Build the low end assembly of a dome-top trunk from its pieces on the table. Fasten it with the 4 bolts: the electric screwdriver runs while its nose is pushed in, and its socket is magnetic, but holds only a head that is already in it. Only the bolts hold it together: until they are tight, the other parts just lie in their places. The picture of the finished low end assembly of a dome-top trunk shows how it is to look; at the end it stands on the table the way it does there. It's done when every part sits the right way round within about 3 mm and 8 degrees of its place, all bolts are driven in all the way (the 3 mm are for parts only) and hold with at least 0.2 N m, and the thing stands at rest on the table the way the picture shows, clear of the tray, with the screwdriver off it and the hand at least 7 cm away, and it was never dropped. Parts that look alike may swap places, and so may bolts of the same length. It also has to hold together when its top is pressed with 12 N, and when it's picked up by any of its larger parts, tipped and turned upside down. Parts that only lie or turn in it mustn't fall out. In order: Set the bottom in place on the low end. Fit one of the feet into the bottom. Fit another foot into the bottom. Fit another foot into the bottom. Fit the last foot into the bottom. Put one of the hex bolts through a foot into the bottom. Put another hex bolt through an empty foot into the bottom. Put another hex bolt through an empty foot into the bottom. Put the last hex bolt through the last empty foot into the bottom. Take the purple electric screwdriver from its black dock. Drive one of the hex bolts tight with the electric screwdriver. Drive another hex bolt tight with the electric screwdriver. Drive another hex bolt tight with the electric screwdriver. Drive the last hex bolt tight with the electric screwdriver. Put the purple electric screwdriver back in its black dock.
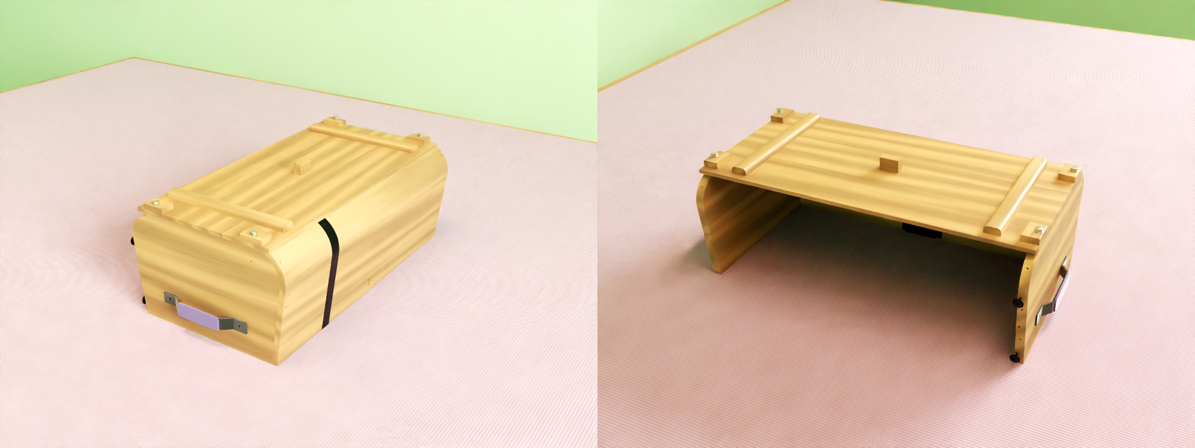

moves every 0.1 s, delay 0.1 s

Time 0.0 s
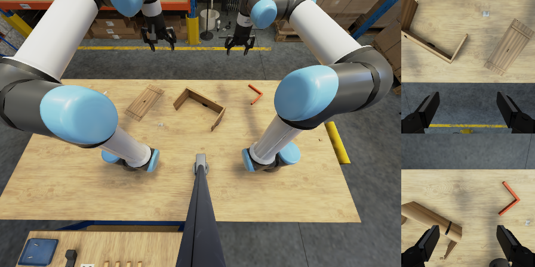C568 R549633422500600500600500499085 L453615407501600501400501501085

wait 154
L499501500
R497503499498502501500 L493506499500497500500
R493507497495503503500 L486513498500493500460
R490510495492505505500 L480520497500490500460
R487512494490507506460 L475525496500487500460
R484515492488508507460 L471529496500485500488
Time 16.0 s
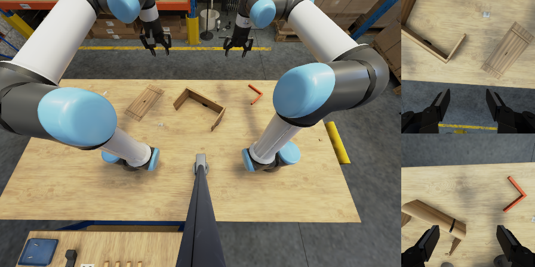C568 R547636421496600494600504494085 L447621406501600500400501491044

R482517490486509507460 L468531496500483500500
R481518489484509507460 L467532495501483500500
R480519488483510508467 L467533494501483501500
R480519488483510507500 L467533495500483501500
R480519488482509506500 L467534496500483501500
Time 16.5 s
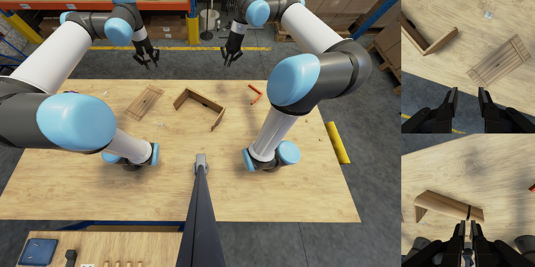C568 R537645416480593470596512475012 L430638403501600501408501461033

R479520489482509506500 L467534495500483500500
R480520490482509506500 L468533494501483500500
R481518490482508505500 L467533494501483501500
R482517490482507505500 L466533494500483501500
R483516490484506504500 L467531495500483501500
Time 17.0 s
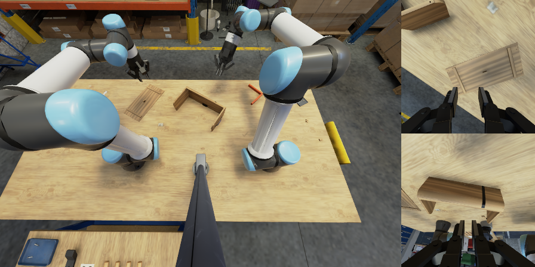C568 R526656410465577446589510456012 L412657401501600501425502434033

R485515492486505503500 L470529496500484501500
R488511493488504502500 L475524495500487501500
R491509495490504502500 L480520495500490501500
R494507497493503501500 L485514496501492501500
R496505498495501501500 L489510498500494500500
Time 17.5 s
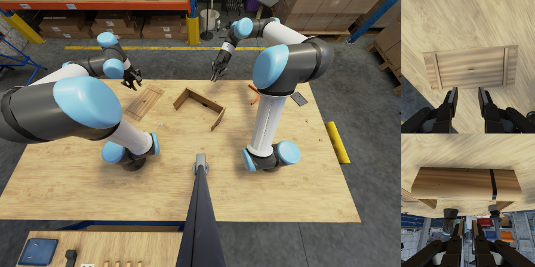C568 R518662405456560433584502446012 L397671398501600501445501416033

R498502499497500501500 L494505499
hold
L500500500
hold
hold
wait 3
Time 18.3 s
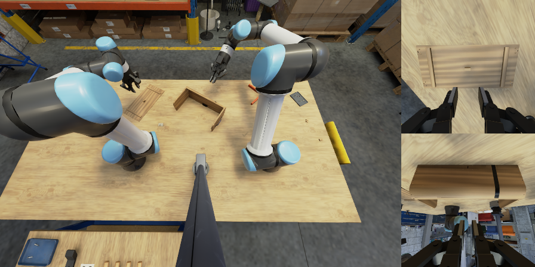C568 R517664405455556431584500446012 L394674397501600501450501414033

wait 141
L500502500
L500510500
L500519500
L500529500
L500536500
L502536499
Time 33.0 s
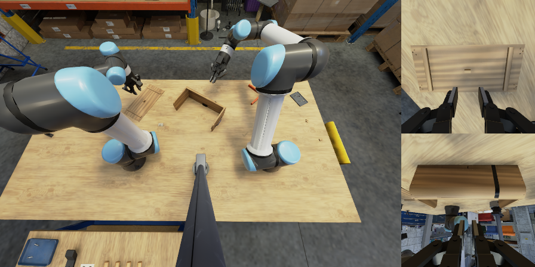C568 R517664405455556431584500446012 L394682398501600500450501414033

L504533499501499501500
L503526500
L501521501
L500516501
L500514500
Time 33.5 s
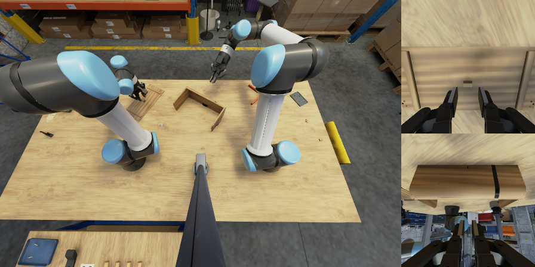C568 R517664405455556431584500446012 L395698398500600501450501413033

L500511500
L500509500
L499507500
L499506500
L500506500
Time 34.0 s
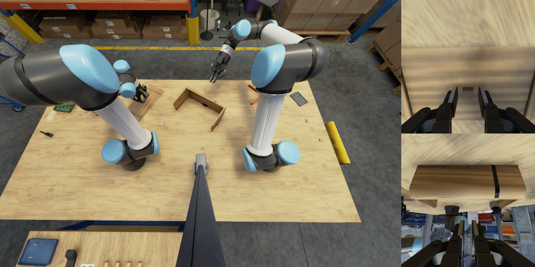C568 R517664405455556431584500446012 L394704398500600501450501413033

L500505500
hold
hold
hold
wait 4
L500500500500500500466
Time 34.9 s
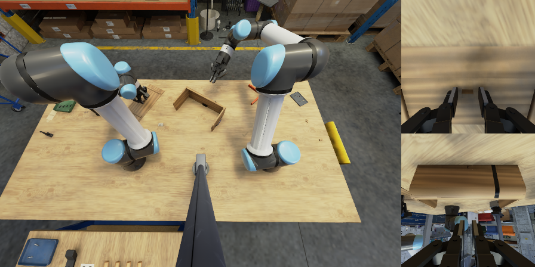C568 R517664405455556431584500446012 L394705398500600501450501413033

hold
hold
hold
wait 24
L500496501
L500489501
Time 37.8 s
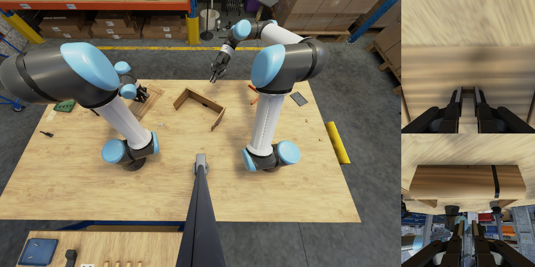C568 R517664405455556431584500446012 L394705398500600501450501413017

L501483501
L502481501
L504477500
L506472497
L508465496
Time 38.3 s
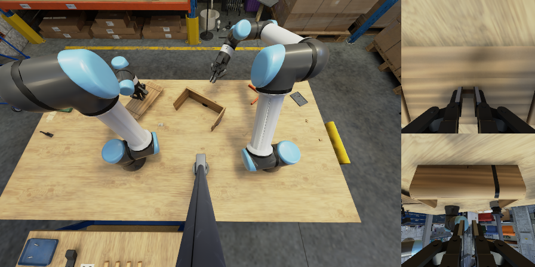C568 R517664405455556430584500446012 L395697398500600501450501413017

L511460496
L513459496499501499500
L515459495499503499500
L521460494499508500500
L527462492499515500500
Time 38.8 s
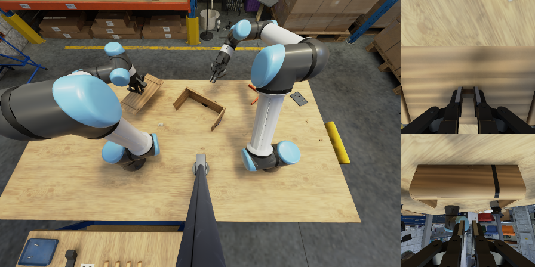C568 R517664405455556430584500446012 L402676395500600501449501414017

L531468490500521500500
L533476490500525499500
L533484490499527499500
L533491490499527499500
L533494490500527500500
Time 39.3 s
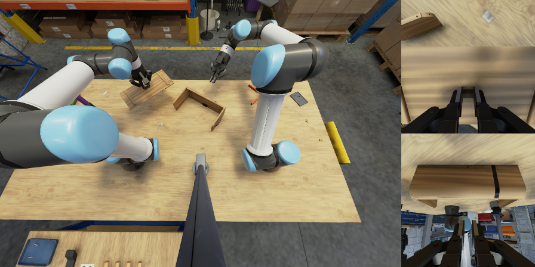C568 R517664405455556430584500446012 L418661390500600501419501441017

L533494489500527500500
L533493489500527499500
L534492489499527499500
L534492489499527500500
L535492488500528499500
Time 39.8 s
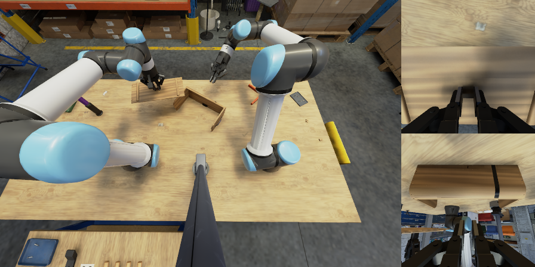C568 R517664405455556430584500446012 L436657384500600501401500488017

L535493488501527498500
L535493488502527498500
L537495489507524497500
L540497488512522494500
L538501489517517490500
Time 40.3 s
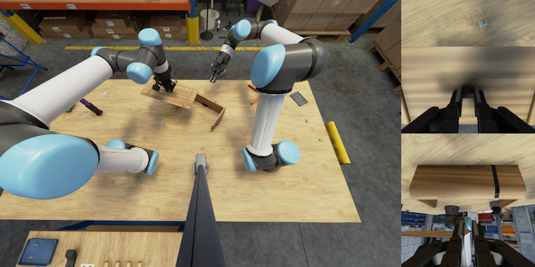C568 R517664405455556430584500446012 L456653378503600505408501538017

L536503491521511487500
L532504492524505486500
L528504492524501485500
L526505492524500484500
L527506492524500483500
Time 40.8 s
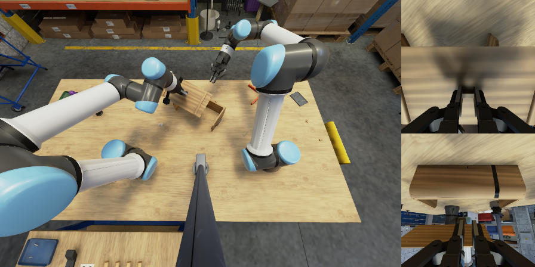C568 R517664405455556430584500446012 L475655373526588539416500555017

L525506493523500484500
L524506494522500485500
L521505494519500486500
L517504494516500488500
L512503496512500491500
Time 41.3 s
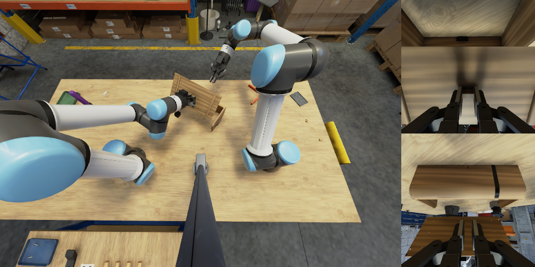C568 R517664405455556431584500446012 L488657368546556569417500555017

L509503497509500494500
L505502499505500496500
hold
hold
hold
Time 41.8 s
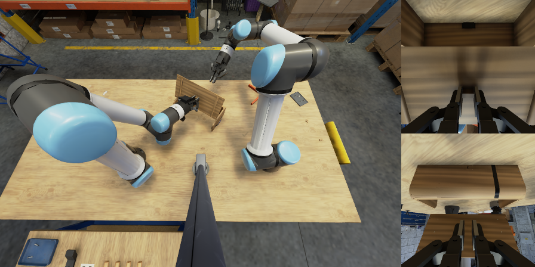C568 R517664405455556431584500446012 L492658366551541576417501555017

hold
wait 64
L500500500499500501500
L501501501496500503500
L502502502491500506500
L503503504486500509500
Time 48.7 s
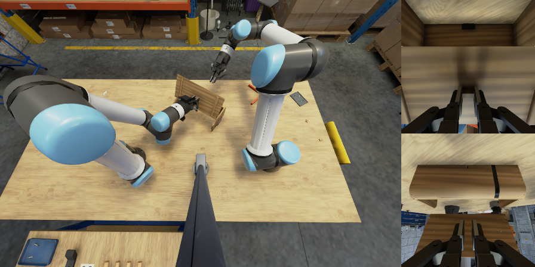C568 R517664405455556430584500446012 L492659367550544575417500555017

L502503505483500511500
L502504504480500513500
L502504503479500514500
L503503503478500514500
L503503504478500514500
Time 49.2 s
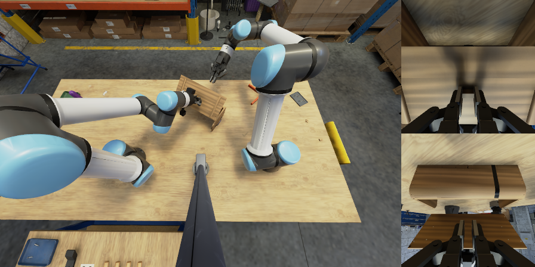C568 R517664405455556430584500446012 L494661370537575555417500555017

L504503504478500515500
L503503504479500514500
L502503504479500513500
L502505504480500512500
L502507503484500511500
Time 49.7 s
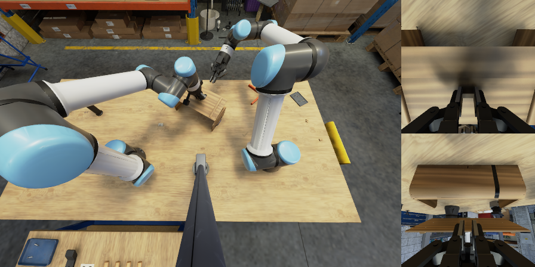C568 R517664405455556431584500446012 L496663372514597520416501555017

L501510503488500508500
L501513503492500505500
L500515502496500502500
L500516501
L500515500
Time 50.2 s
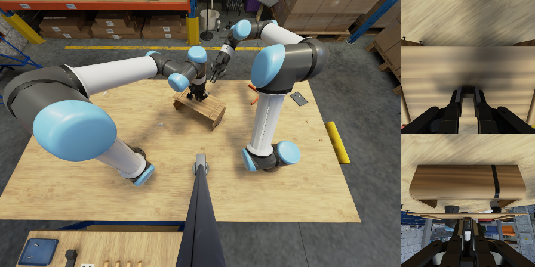C568 R517664405455556431584500446012 L496669374501600500416501555017

L500514499
L500510500
L500504500
hold
hold
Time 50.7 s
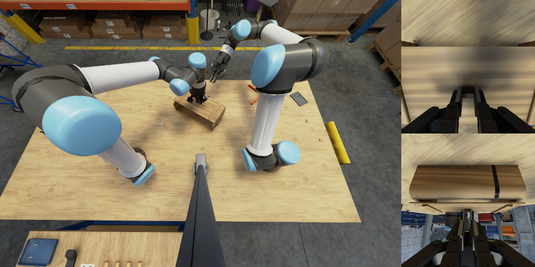C568 R517664405455556431584500446012 L497676374501600500416501555017

L500500500
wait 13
L500501500
L500502499
L500503499
L500504499
L500503499
